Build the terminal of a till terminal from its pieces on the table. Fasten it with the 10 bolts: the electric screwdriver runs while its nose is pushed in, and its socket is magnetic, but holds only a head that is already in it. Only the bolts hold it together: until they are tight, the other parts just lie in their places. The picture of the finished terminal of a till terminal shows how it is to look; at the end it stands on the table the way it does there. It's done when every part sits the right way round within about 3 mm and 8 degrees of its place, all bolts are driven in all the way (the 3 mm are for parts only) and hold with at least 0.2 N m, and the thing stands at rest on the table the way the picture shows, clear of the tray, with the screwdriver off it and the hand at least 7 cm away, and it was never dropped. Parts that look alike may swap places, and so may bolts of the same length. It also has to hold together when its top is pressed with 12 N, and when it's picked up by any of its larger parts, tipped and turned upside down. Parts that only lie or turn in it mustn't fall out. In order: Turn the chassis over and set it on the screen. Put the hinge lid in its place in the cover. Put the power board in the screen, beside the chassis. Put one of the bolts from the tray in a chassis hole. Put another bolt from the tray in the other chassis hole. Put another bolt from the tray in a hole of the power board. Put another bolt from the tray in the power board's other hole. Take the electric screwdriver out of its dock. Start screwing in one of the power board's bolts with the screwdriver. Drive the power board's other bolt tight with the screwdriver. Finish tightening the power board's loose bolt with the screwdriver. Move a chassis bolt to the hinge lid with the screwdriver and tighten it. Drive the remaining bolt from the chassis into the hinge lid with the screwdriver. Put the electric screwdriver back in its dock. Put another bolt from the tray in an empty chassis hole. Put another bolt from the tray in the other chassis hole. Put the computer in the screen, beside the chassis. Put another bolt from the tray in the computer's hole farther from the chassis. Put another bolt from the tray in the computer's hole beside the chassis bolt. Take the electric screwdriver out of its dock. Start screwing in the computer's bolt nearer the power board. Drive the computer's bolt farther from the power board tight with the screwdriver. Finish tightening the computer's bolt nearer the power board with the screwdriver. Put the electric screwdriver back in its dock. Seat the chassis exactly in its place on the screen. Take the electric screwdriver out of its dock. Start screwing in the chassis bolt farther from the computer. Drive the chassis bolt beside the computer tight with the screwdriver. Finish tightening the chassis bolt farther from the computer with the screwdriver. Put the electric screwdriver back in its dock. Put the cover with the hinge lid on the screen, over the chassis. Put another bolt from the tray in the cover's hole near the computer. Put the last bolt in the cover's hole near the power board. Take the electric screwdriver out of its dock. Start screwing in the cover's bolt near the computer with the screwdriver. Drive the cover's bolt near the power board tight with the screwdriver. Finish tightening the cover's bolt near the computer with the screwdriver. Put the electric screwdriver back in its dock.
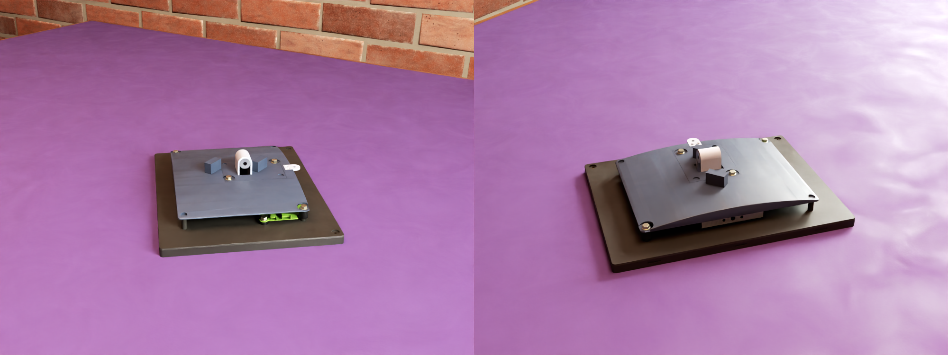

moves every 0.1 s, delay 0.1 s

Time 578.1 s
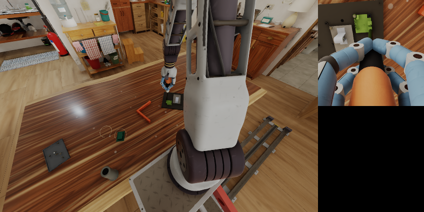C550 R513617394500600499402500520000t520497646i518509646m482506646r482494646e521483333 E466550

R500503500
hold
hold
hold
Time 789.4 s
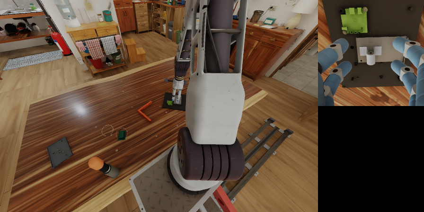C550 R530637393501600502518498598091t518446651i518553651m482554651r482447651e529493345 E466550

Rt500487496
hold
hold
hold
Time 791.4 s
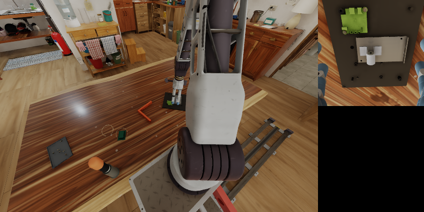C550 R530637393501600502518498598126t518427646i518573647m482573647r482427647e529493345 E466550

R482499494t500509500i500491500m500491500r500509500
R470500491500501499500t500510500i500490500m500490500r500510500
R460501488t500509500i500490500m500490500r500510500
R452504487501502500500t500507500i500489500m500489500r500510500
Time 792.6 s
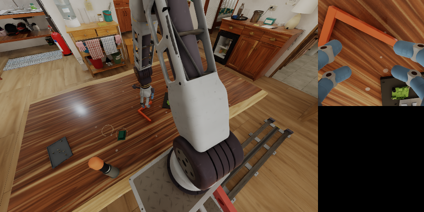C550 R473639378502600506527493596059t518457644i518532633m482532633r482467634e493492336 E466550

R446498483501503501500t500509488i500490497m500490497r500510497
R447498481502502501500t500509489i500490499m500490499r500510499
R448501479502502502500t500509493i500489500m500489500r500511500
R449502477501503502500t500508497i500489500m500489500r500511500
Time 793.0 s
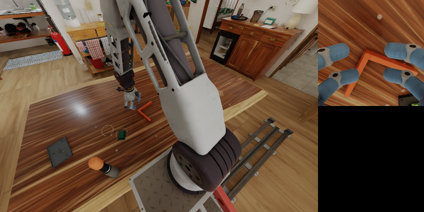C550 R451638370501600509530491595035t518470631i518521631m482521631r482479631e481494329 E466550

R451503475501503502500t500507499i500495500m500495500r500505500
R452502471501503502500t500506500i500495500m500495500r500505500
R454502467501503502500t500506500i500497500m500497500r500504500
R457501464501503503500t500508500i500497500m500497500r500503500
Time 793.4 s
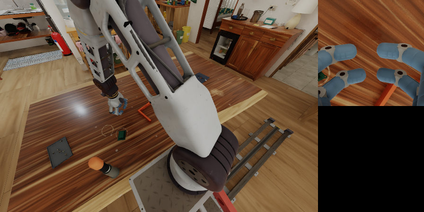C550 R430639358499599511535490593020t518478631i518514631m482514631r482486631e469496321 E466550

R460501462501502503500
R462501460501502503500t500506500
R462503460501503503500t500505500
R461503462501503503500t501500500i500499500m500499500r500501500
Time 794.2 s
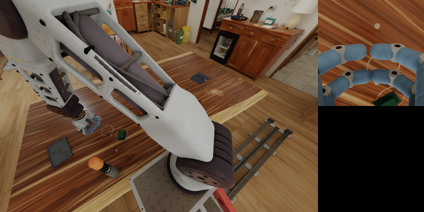C550 R396640327493599514543491590000t518489629i518506627m482507628r482493628e452501301 E466550

R459502463500502504500t500499502i500506503
R459502461500502504500
R460502460500502503500
R461504460
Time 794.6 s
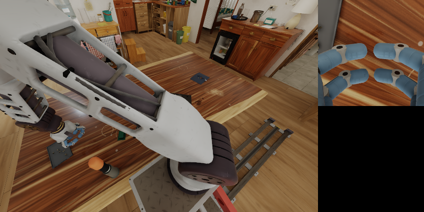C550 R379641311489598514546492588007t519488631i518511630m482511630r482489630e445507291 E466550

R464509463499501501500
R471517470
R480521480
R490518491
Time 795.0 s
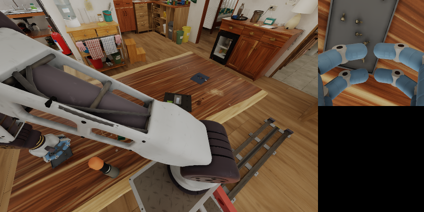C550 R367647298489598514547493588007t518488631i518511630m482511630r482488630e438516283 E466550

R496511498
R500506501
hold
R500500500
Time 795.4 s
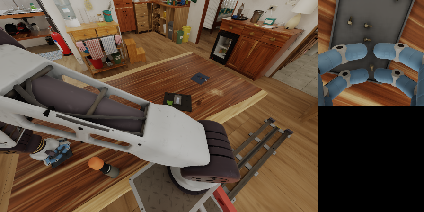C550 R366650298488598514547493588007t518488631i518511630m482511630r482488630e436518283 E466550

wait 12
R500500500501499499500
R500500500502498498500
hold
hold
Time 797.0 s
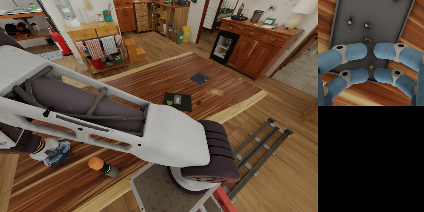C550 R366650298490598515545491589007t518488631i518511630m482511630r482488630e436519283 E466550

hold
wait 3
R500502501
R500505501
R500508501
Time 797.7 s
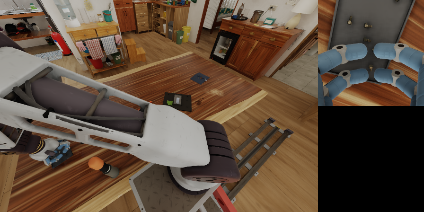C550 R366651298490598515545491589007t518488631i518511630m482511630r482488630e435519283 E466550

R500508500
R500506500e501507502
R500503499
hold
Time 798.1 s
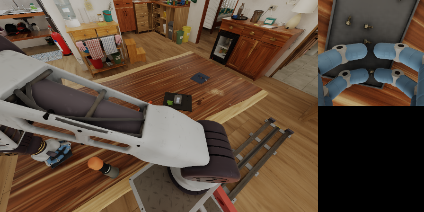C550 R367652297490598515546491589007t518488631i518511630m482511630r482488630e436519282 E466550

hold
hold
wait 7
R500500501
hold
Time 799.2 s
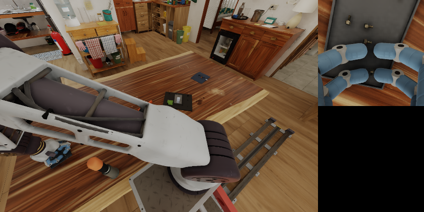C550 R366651297490598515545491589007t518488631i518511630m482511630r482488630e436519282 E466550

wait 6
R500501500
R500502500
hold
hold
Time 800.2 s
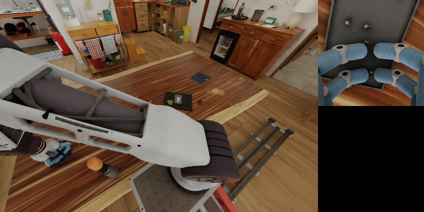C550 R366652297490598515545491589007t518488631i518511630m482511630r482488630e435519282 E466550

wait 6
R500501500
R500502500
hold
hold
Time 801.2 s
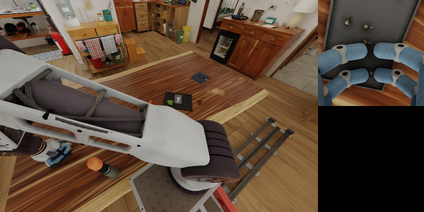C550 R366652297490598515545491589007t518488631i518511630m482511630r482488630e435520282 E466550

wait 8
Rt500503500i500498500m500499500r500501500
Rt500506500i500495500m500496500r500504500
hold
Rt500504500i500495500m500496500r500504500
Rt500499500i500499500m500499500r500501500
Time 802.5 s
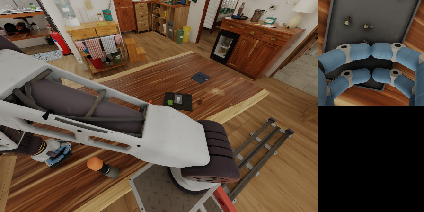C550 R366652297490598515545491589000t519494631i518507631m482509631r482491631e435520282 E466550

Rt500501498i500497498m500497498r500503498
Rt500501498
hold
hold
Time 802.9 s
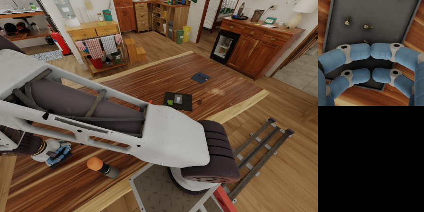C550 R366652297490598515545491589000t518493630i518507630m482509630r482491630e435520282 E466550

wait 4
R500498500
R500495499
R500493499
R500494500
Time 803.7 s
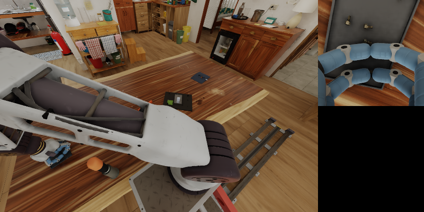C550 R366651297490598515545491589000t518493630i518507630m482509630r482491630e436519282 E466550

hold
hold
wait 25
R500499500
R500494500
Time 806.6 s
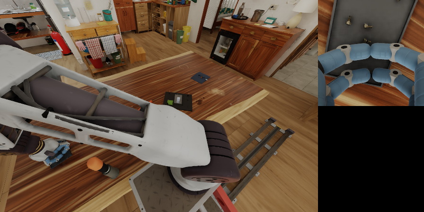C550 R366650297490598515545491589000t518493630i518507630m482509630r482491630e436518282 E466550

R501487501
R503476502499500499500
R507469504499500498500
R513469510497501495500
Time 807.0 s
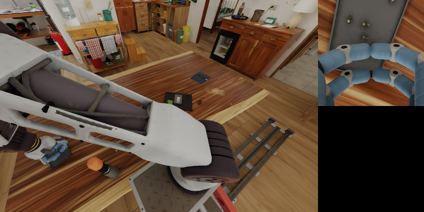C550 R368641298491599514545491589000t518493630i518507630m482509630r482491630e440512283 E466550

R520475516495501492500
R525483522492502490500
R529490524490503488500
R531497525487503488500
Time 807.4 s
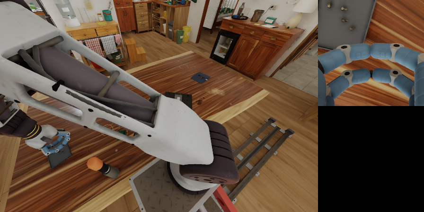C550 R378633306504600504547494588000t518493630i518507630m482509630r482491630e445507290 E466550

R533500525484502489500
R533502525482503491500
R533503525481503493500
R534503525481504496500
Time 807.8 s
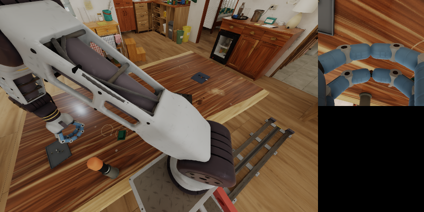C550 R392633315517596480550509586000t518493630i518507630m482509630r482491630e447509304 E466550

R535503526480504498500
R535501526480505501500
R535501526480505503500
R535502525481506506500
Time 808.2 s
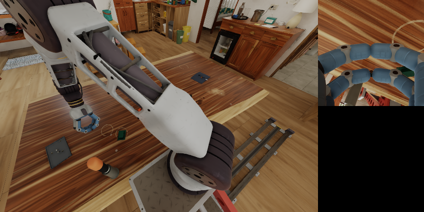C550 R407634325514587452556533576000t518493630i518507630m482509630r482491630e454511321 E466550

R535503526482507509500
R535502526483508511500
R534501526484509513500
R534500527486510515500
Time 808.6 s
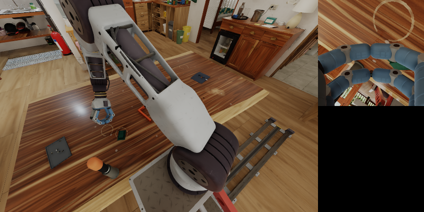C550 R421634335494573431556559558000t518493630i518507630m482509630r482491630e465513338 E466550

R535499529488512516500
R535499529490513518500
R535499528492514519500
R536498525495515520500
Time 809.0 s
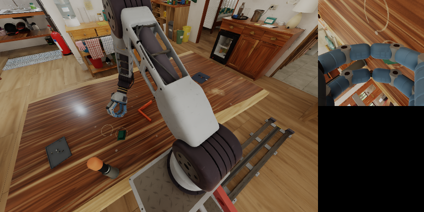C550 R435633346464556425546580538000t518493630i518507630m482509630r482491630e481516353 E466550

R537498524498516520500
R538498524500517520500
R539498526503518519500
R540497526506520518500
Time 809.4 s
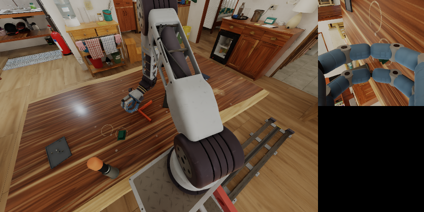C550 R450632357433541438530591529000t518493630i518507630m482509630r482491630e502518363 E466550

R540496524508521518500
R540497523511522516500
R541498523513522514500
R541498522515523512500
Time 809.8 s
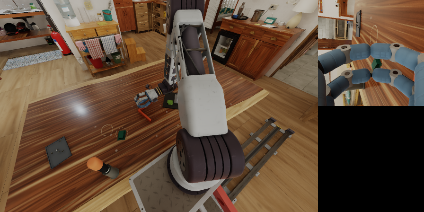C550 R466630368410529469518592535000t518493630i518507630m482509630r482491630e523520367 E466550

R541498522516524510500
R540496521518525506500
R539496521519526503500
R538495519521526501500
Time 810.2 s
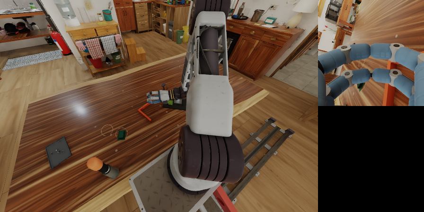C550 R482628378403522509524583551000t518493630i518507630m482509630r482491630e542520366 E466550

R537496517521526498500
R536496516521526494500
R536497517520527491500
R535497518519527488500
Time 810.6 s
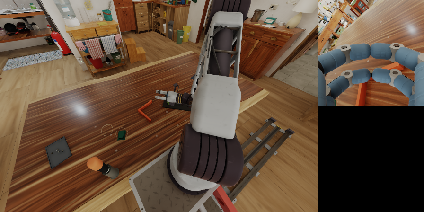C550 R498627387416519551550563559000t518493630i518507630m482509630r482491630e553520364 E466550

R533497518518527486500
R529497518517527482500
R527498518515527479500
R526498519513526477500
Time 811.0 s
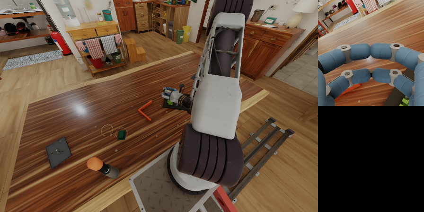C550 R512626395447520582583533545000t518493630i518507630m482509630r482491630e551521365 E466550

R526499522511524477500
R526503523507520480500
R526508523505516484500
R524516521503510490500
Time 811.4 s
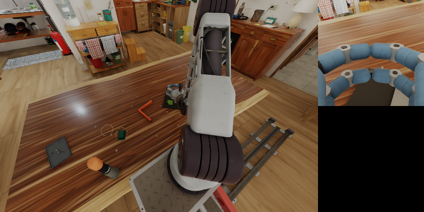C550 R525627405479521596598503521000t518493630i518507630m482509630r482491630e542522368 E466550

R520523518501506494500
R514527512
R506527505
R502521501
